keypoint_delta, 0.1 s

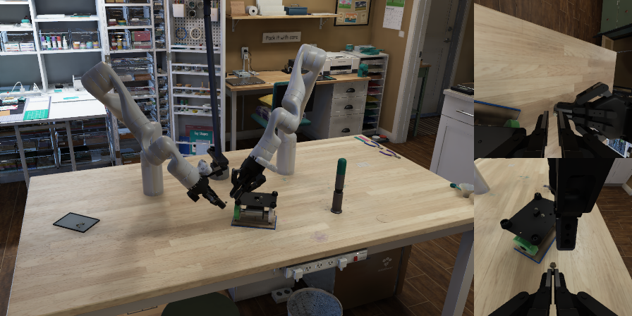R -55 755 1353, 62 75 23, 35 0 -94, 3. L 8 715 1361, -53 82 -22, -76 -58 -29, 13. Camera 891, 0 39 92, 100 -1 0

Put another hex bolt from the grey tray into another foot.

R506501487511491499507491508 L500500500500500500500500500
